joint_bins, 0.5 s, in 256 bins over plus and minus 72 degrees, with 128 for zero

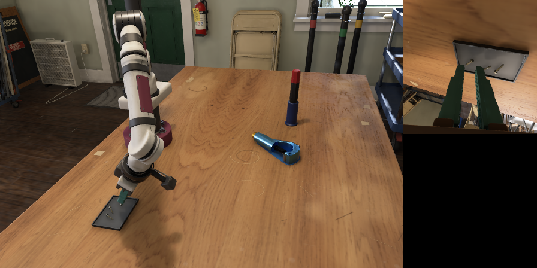R joints 61 54 86 -43 84 107, 103 -344 49, -50 25 -83, -8 -97 -24, 15. Camera 508 -885 581, -29 82 -49, 95 30 -5

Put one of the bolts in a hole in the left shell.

129 138 118 120 144 155 49
